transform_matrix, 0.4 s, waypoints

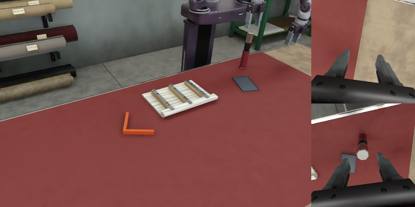R 358 -40 1031, 0 1 -100, 1 100 1, 62. L 425 254 899, -14 0 -99, -1 100 0, 60. Base. Camera 1404 -1234 1543, -71 40 -58, 48 88 1
right matrix: -1.000 0.007 0.004 0.358 0.007 1.000 0.008 -0.040 -0.004 0.008 -1.000 1.031; gripper: 0.062
left matrix: -0.990 -0.006 -0.143 0.425 -0.006 1.000 -0.002 0.254 0.143 -0.001 -0.990 0.899; gripper: 0.060
base: 0.000 0.000 0.000

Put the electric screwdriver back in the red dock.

done
